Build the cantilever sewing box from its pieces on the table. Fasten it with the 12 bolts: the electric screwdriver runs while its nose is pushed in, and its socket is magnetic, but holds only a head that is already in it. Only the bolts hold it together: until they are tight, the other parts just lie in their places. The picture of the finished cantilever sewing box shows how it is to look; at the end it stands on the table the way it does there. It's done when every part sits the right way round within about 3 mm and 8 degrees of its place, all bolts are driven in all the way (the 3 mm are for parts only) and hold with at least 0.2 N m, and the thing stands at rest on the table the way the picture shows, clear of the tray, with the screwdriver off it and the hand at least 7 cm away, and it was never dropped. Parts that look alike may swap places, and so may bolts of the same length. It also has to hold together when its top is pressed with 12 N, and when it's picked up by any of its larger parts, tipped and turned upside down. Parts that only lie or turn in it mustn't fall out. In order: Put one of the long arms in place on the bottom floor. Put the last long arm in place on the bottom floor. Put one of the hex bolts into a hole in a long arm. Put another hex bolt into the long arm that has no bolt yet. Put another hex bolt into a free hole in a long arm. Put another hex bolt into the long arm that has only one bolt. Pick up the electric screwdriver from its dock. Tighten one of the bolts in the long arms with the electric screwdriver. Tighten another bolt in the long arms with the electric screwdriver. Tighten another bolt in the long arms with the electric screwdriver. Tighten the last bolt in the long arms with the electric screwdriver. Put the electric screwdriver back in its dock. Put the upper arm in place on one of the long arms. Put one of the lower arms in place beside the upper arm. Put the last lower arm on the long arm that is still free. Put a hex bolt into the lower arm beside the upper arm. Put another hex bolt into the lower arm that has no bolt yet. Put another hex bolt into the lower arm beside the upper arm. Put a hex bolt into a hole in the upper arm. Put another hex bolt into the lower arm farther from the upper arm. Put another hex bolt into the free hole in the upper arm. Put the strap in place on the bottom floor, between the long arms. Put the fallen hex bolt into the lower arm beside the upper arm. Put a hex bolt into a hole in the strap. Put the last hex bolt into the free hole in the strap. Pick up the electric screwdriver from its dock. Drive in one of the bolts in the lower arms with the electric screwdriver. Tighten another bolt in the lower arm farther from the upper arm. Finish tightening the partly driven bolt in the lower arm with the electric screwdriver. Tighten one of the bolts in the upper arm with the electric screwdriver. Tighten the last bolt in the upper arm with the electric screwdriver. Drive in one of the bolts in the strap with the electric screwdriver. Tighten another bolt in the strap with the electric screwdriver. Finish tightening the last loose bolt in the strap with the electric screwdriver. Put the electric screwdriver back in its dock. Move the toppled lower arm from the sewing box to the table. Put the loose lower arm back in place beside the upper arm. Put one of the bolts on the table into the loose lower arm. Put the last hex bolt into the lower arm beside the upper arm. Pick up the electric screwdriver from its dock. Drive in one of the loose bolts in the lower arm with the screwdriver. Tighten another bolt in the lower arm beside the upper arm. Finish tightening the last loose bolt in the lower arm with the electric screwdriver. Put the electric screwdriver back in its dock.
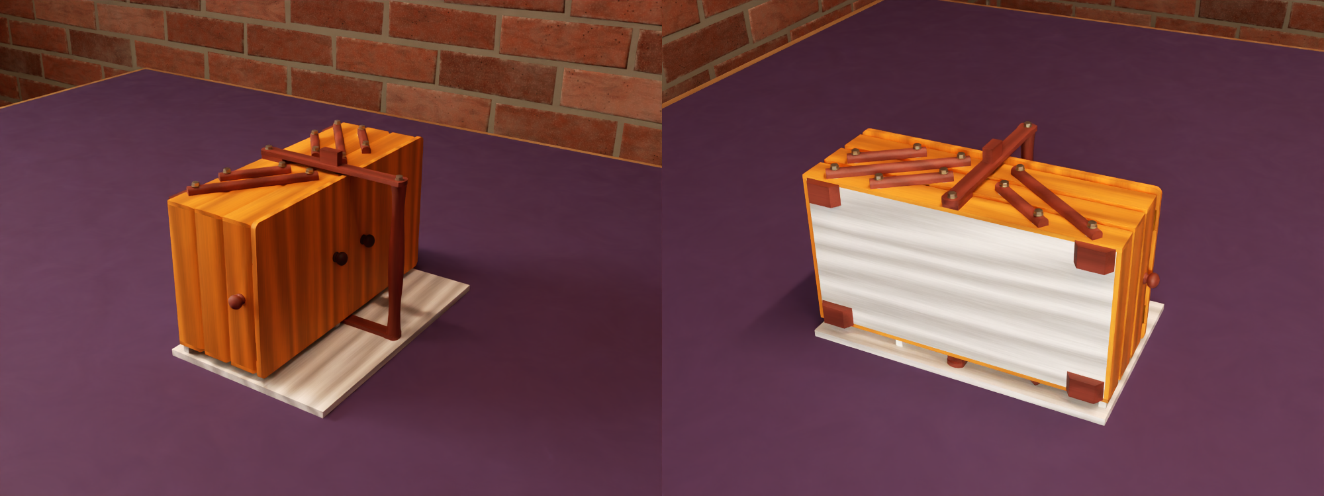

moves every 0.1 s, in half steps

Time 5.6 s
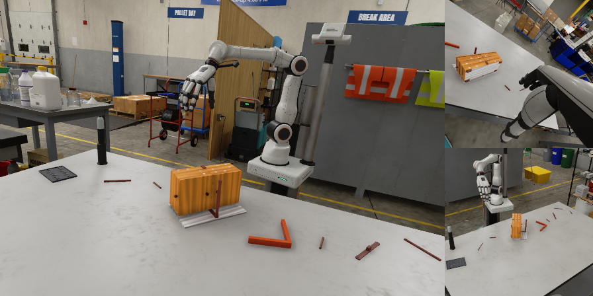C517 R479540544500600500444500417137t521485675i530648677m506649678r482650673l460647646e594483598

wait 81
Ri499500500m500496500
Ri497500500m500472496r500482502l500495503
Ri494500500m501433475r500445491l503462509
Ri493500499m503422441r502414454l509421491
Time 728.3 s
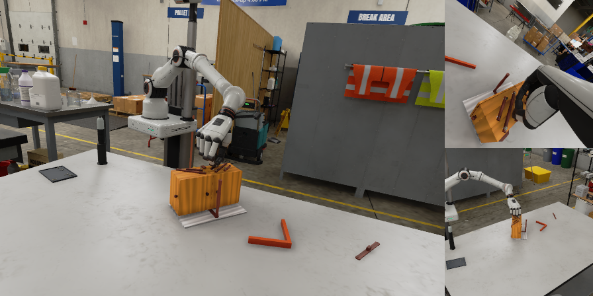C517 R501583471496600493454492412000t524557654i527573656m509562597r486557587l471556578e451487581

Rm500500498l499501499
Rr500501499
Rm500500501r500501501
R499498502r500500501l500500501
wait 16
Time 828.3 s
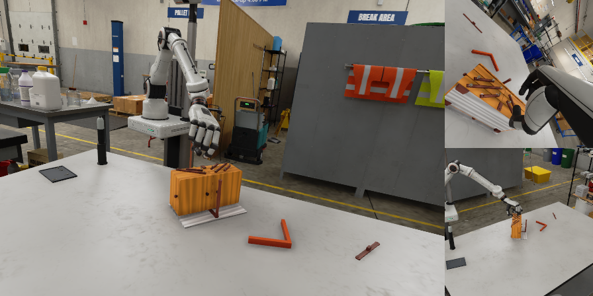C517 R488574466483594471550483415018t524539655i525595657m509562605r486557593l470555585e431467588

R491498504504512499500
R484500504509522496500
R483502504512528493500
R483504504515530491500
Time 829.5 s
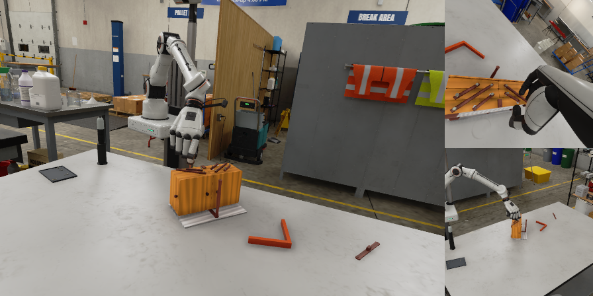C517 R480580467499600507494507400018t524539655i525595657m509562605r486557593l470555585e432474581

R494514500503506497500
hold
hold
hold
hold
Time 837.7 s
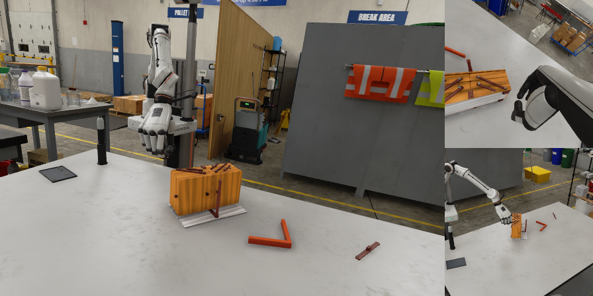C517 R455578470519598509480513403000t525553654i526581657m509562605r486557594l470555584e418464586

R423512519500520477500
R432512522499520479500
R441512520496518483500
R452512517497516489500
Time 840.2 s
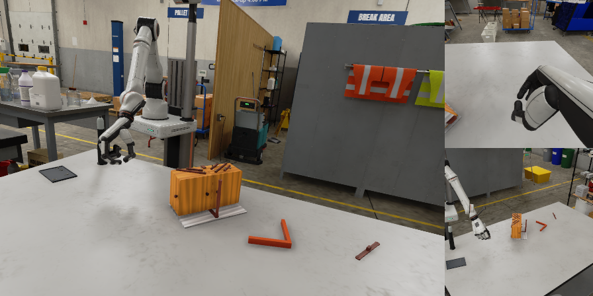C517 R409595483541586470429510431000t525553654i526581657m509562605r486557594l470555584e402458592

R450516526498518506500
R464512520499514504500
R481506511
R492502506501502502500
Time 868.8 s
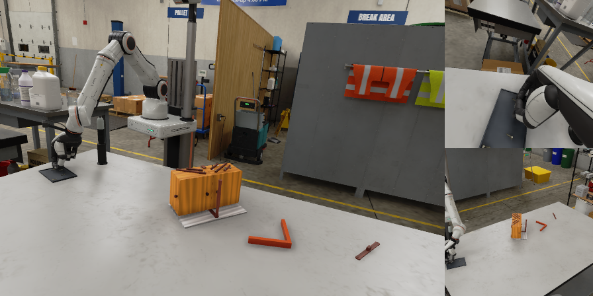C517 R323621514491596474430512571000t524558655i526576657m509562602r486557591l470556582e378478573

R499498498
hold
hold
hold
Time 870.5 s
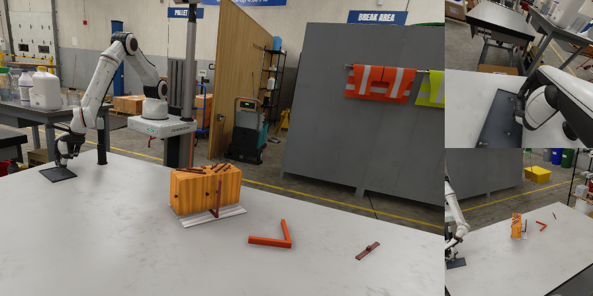C517 R326619516484597482431503573000t524553655i526580657m509562605r486557594l469555585e382479571

hold
hold
hold
hold
hold
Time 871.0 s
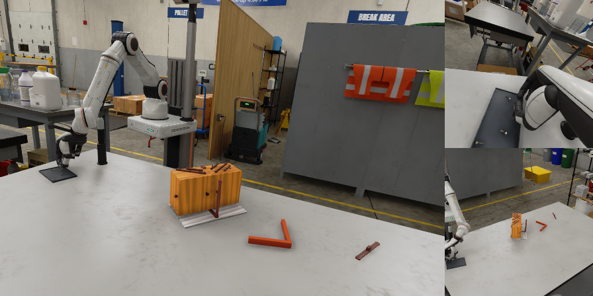C517 R327619517484597483432502573000t524553655i526580657m509562605r486557594l469555585e382479571

hold
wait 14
R497498497497498503500t500505500i500495500
R488498489496496507500
R482498483493494511500t500505500i500495500
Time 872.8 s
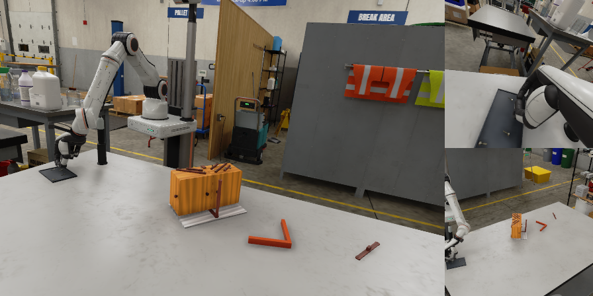C517 R325619515481596480430501571000t524557655i526577657m509562605r486557594l469555585e382479571

R478500480490492514500t500500499i500498499
R482504483490492514500t501502499i501497498m500500498r500500497l501501497
R487506488493494511500m500500496r500500496l501501496
R491506494m500500495r500500496
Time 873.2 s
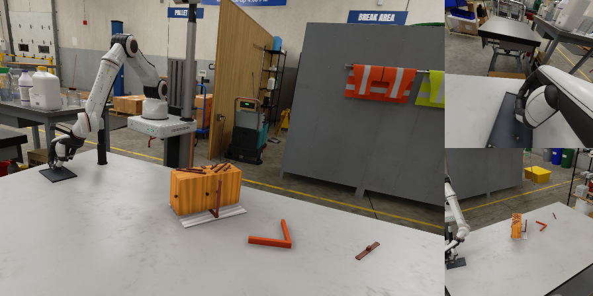C517 R321620511474593474427498568000t525558654i527576656m509562603r486557591l470556582e382481569

R495508497m500500496r500500496l500501497
R498506501m500500496r500501497l500501497
Rr500501497
R503498505r500501498
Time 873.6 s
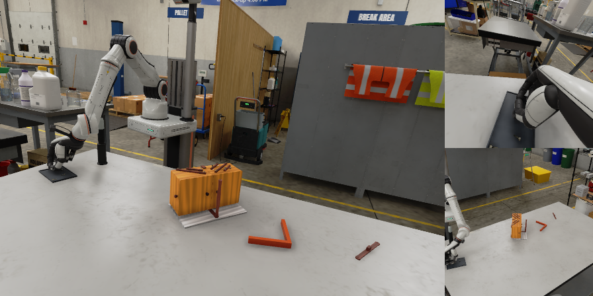C517 R321621511474593474426498568000t525558654i527576656m509562598r486558587l470557578e382482569

R504498507
R506498508m500501499
R506498508
R506498510
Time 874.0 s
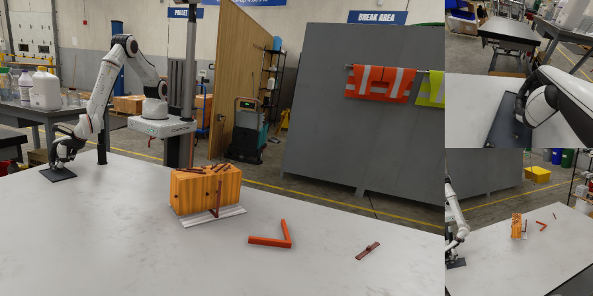C517 R322621512474593474426498568000t525558654i527576656m509563597r486558586l470557578e383481569

R506498510
R504494507501504496500t500501499m500500501
R503488505505514489500t500499500i500501500m500500503r500500503l500499502
R504484507508520486500t500496500i499504500m500498506r500498504l500500504
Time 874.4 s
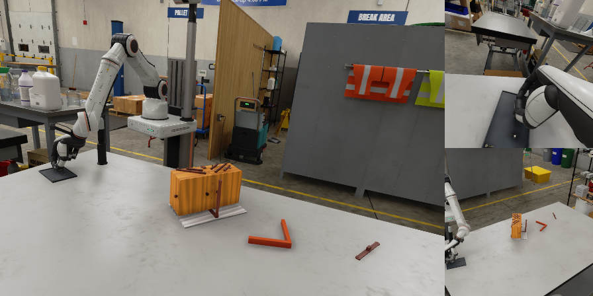C517 R323620513476594476430500571000t525557654i527576656m509562598r486558587l470557579e382481570

R509488513510518484500t500495500i499505500m500498506r500498505l499500504
R512494516507514487500m500499505r500499504l500500502
R516498517504506493500l500500502
R512500516m499501502r500501502
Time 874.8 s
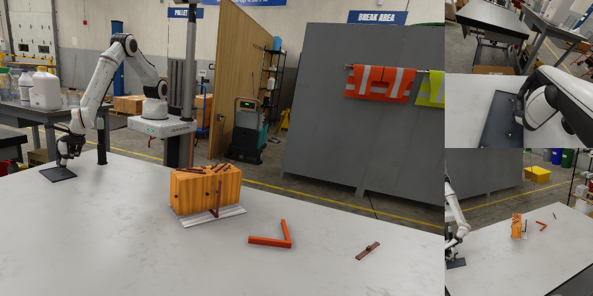C517 R327619517482597483437502578000t524553654i526581657m509561604r486557593l469557583e382480570

R506500508l501499502
hold
hold
hold
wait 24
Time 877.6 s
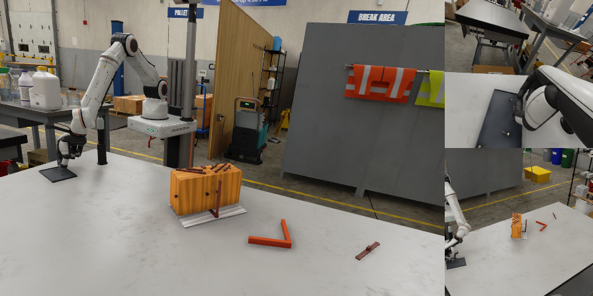C517 R327619517482597484437502578000t524552654i526581657m509561605r486557594l470556585e382480570

R496498499503502503500
R488500489509502506500
R484506483510502509500
R485512486508500508500
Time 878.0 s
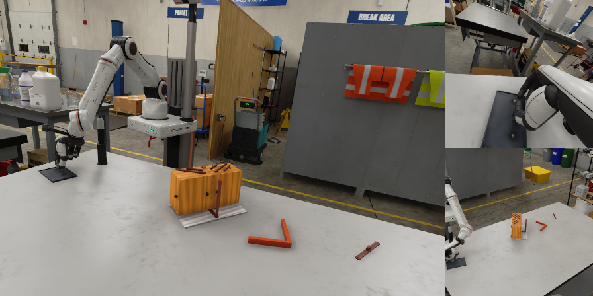C517 R325620515478597489438495579000t524552654i526581657m509561605r486557594l470556585e382485567

R491514494505500505500
R496510499
R498506501
R499500502500500500500
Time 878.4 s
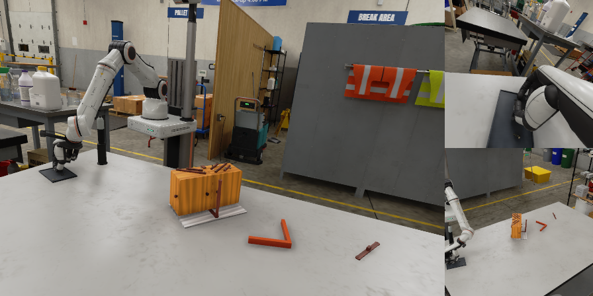C517 R323622514476597491439492578000t524552654i526581657m509561605r486557594l470556585e381489564

R499498502
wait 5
R499500502
hold
hold
Rt500500501
hold
hold
Rt500500501
Rt500504500i501495500
Ri500495500
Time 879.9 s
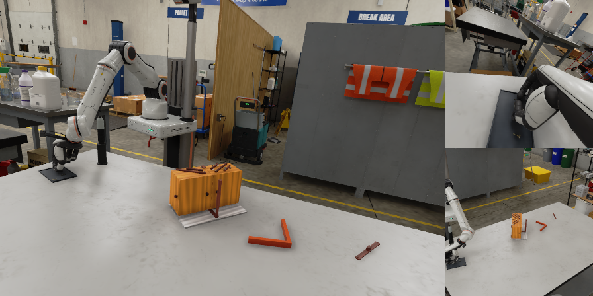C517 R323622514476597492439492578000t525553654i526581657m509561605r486557594l470556585e381489564

Rt500504500i500495500
Rt500499500i500496500
R499498504i500499499m500500499r500500499l500500499
R499494504m500501498r500500497l500500498
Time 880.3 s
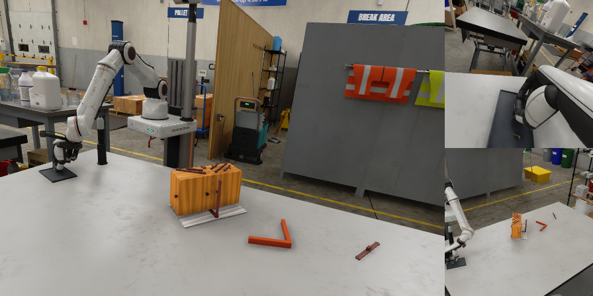C517 R323622514476597492439491578000t525555654i526577657m509561605r486557594l470556584e381489564

R499490502t500502500i500499499m500501497l500500497
R500486500m500500497r500501497
R501486502
R501486502
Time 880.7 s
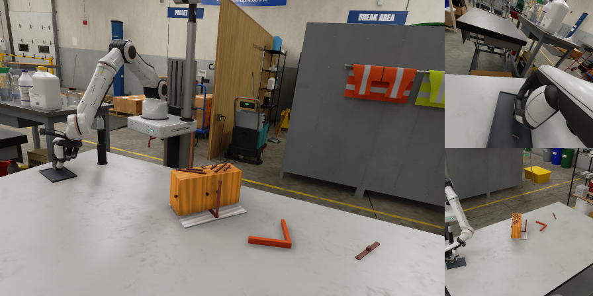C517 R323620514476597492439491578000t525555655i526577657m509562601r486558590l470556582e382487565

R499490502t500501499
Rl500501499
hold
hold
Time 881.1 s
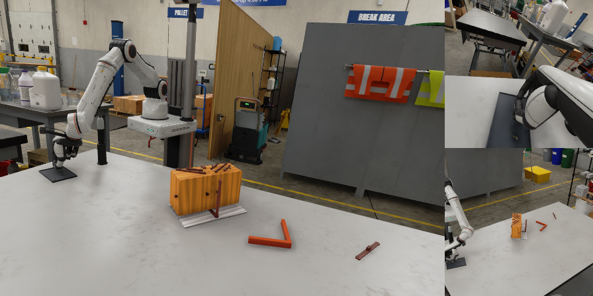C517 R323619514476597492439491578000t525555655i526577657m509562601r486558590l470556581e382487565

hold
hold
hold
Rm500500499
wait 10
R504494501499498502500
R515482498500492506500
R527474492499484510500
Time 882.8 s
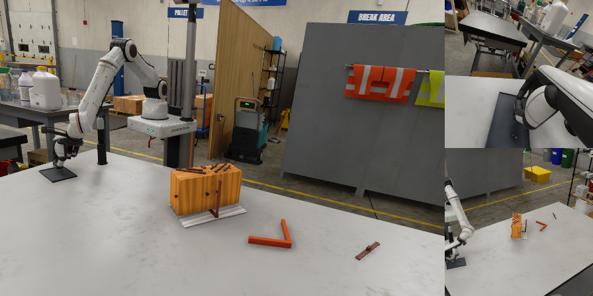C517 R325617513474596491437490577000t525555655i526577657m509562600r486558590l470557581e383486566

R538470489500476515500
R542470488500470516500
R544470489500466516500
R542472488500466516500
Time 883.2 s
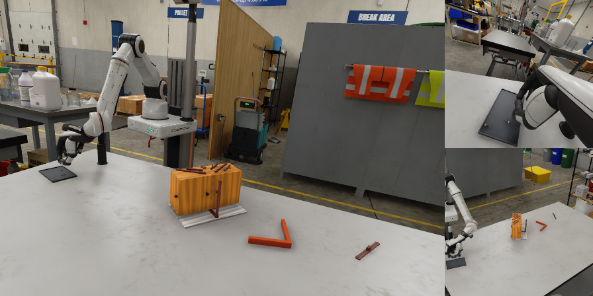C517 R333611510466593485423482561000t525555655i526577657m509562600r486558590l470557581e392480569

R538476487500466515500
R538478487500466515500
R538478487500466515500
R538478487501466513500
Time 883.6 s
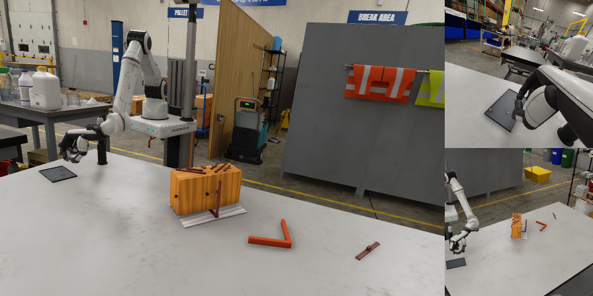C517 R341606506461589476412472539000t525555655i526577657m509562600r486558590l470557581e399475572

R538478487501466511500
R538480487501464511500
R539482485501464511500
R538484487502466509500
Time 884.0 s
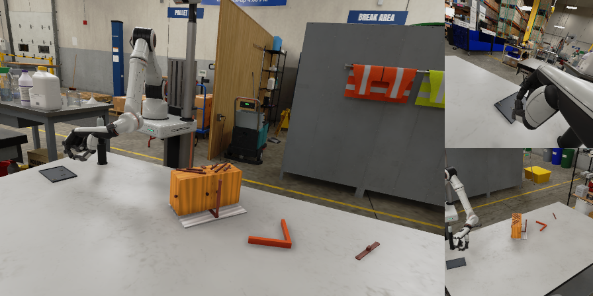C517 R350602502461586467408464514000t525555655i526577657m509562600r486558590l470557581e404471575

R538484487500464508500
R540484488502462509500
R544486489502464509500
R546486489502464509500
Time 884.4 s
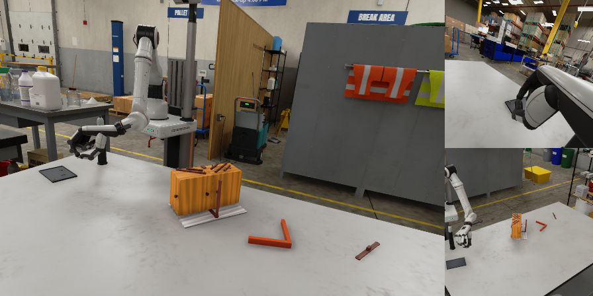C517 R360598498466584458411457487000t525555655i526577657m509562600r486558590l470557581e406468579

R544488489502464509500
R542488488502464509500
R545490487502464507500
R547490487504464507500
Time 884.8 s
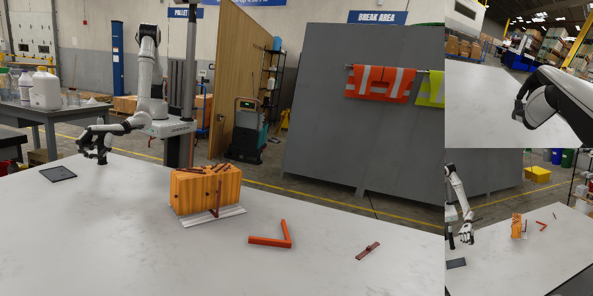C517 R370596494472583452421452463000t525555655i526577657m509562600r486558590l470557581e408466581

R547490487504464509500
R546490489502464509500
R546492489500464508500
R546490489500462508500
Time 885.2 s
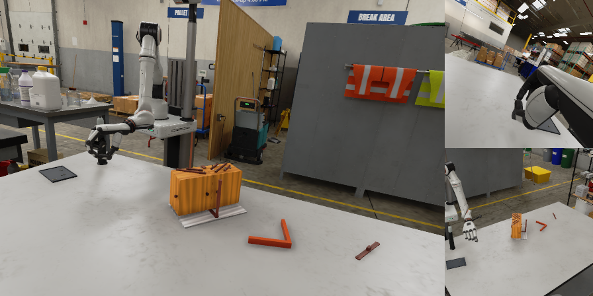C517 R382594491479583448438447442000t525555655i526577657m509562600r486558590l470557581e408464584

R546490489500464508500
R546488489500464508500
R547488487499462510500
R545486487497462510500
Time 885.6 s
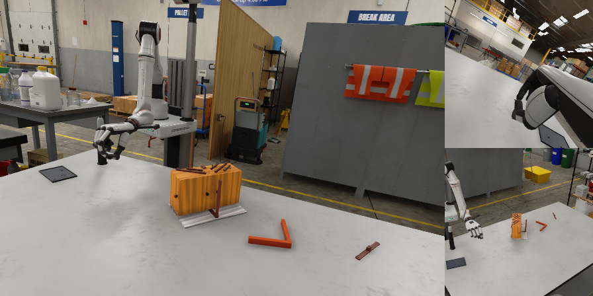C517 R393592488487582444461444427000t525555655i526577657m509562600r486558590l470557581e406463585

R545486485497464510500
R545484485496464509500
R548482483495464511500
R548480483493464511500
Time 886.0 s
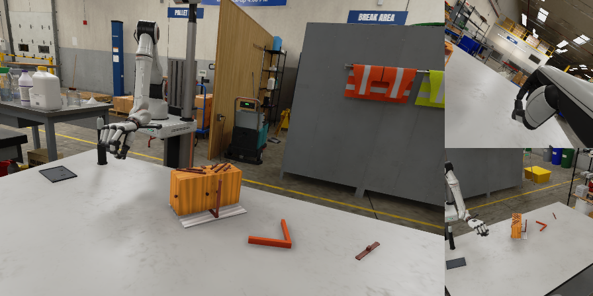C517 R405590484496580440487440421000t525555655i526576657m509562600r486558590l470557581e404462585

R548478483491464510500
R544480482492466508500
R544478482491466510500
R544478482491464510500
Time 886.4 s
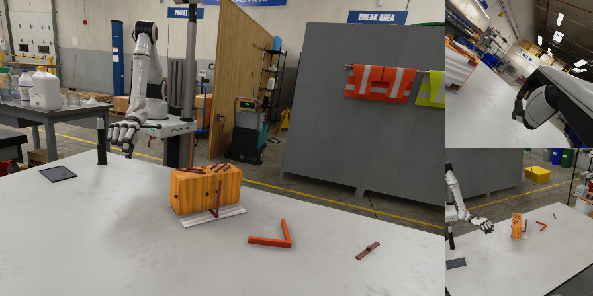C517 R416585480505576435513435425000t525555655i526576657m509562600r486558590l470557581e402463585

R542476482489464510500
R542476482489466510500
R541476484487466509500
R541476486487466511500
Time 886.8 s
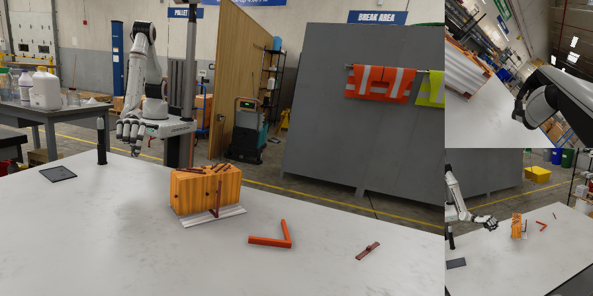C517 R426581476514573433535433434000t525555655i526576657m509562600r486558590l470557581e400464583

R538478487489466512500
R538478487489466512500
R536478487487466509500
R535480491487466509500
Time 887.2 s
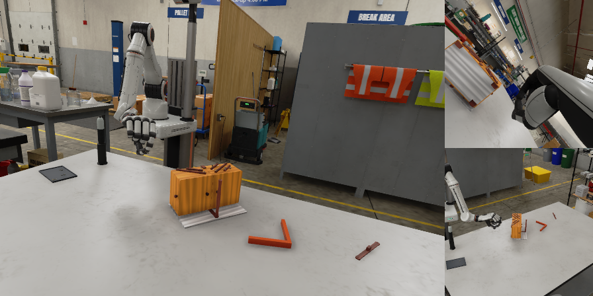C517 R437576473527568432558432455000t525555655i526576657m509562600r486558590l470557581e398465581

R535482493489466512500
R533484494489466512500
R533486494491466512500
R531488493492466514500
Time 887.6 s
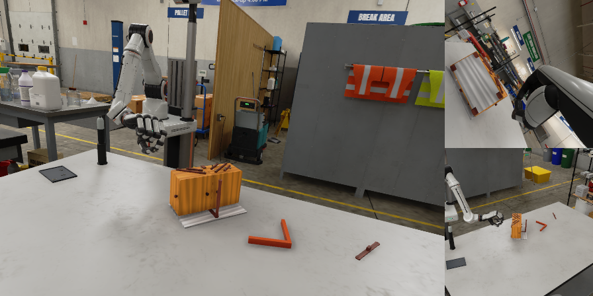C517 R446574472537566435574436477000t525555655i526576657m509562600r486558590l470557581e398468579

R528490495492466514500
R528492497492466514500
R530494497494466515500
R530494497494468517500
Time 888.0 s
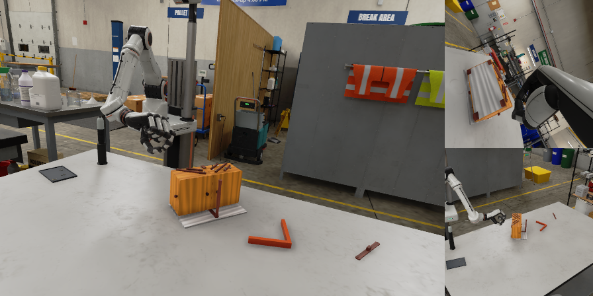C517 R453573471545568442584446501000t525555655i526576657m509562600r486558590l470557581e398471576

R527498499495470519500
R527500501497470520500
R527502499496470522500
R532504498498472524500
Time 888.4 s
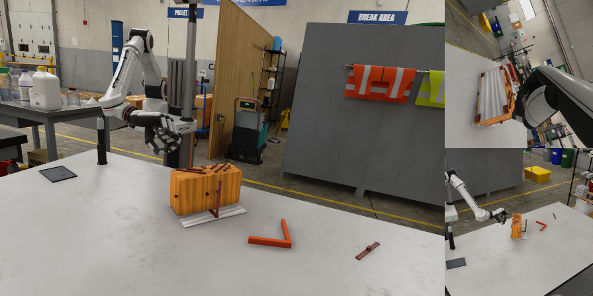C517 R459574471546574450589460523000t525555655i526576657m509562600r486558590l470557581e400474572

R534502496498474524500
R534502496497476526500
R539502494497476528500
R548500492497478528500
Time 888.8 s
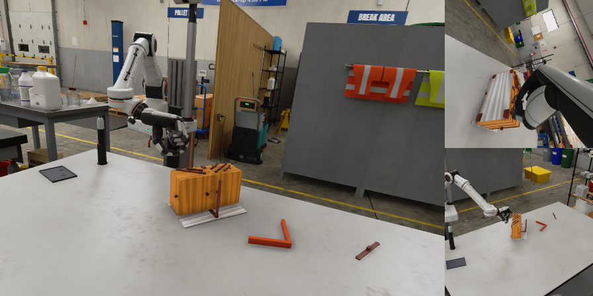C517 R466576470540581457589476539000t525555655i526576657m509562600r486558590l470557581e406478569

R554500491496482530500
R553500493497486528500
R546502497496490522500
R535506499496494514500
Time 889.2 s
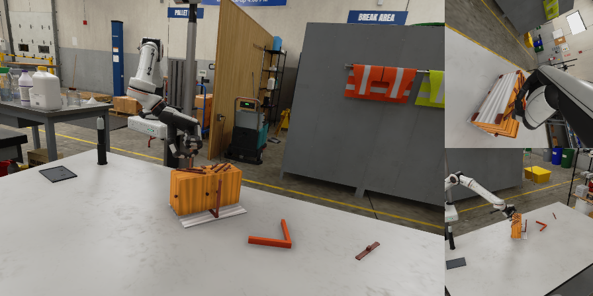C517 R478578468527588460585497552000t525555655i526576657m509562600r486558590l470557581e415483567

R516508500
R504510501
R498506501
hold
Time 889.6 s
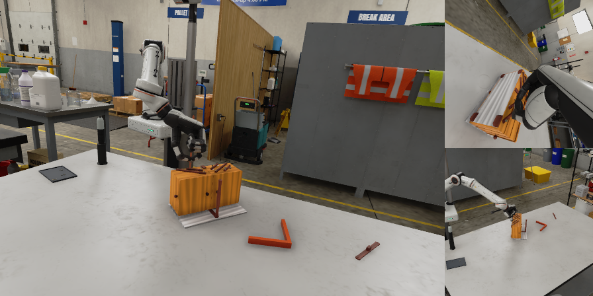C517 R480580468525588460585500553000t525555655i526576657m509562600r486558590l470557581e417484566

hold
hold
hold
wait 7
R498498493
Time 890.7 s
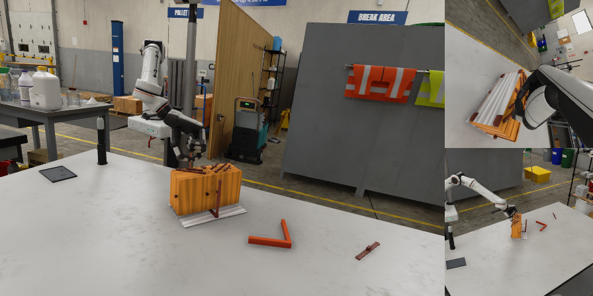C517 R480580468525588460585500553000t525555655i526576657m509562600r486558590l470557581e417484566

R494502482
R493506480
R494508484
R498506491
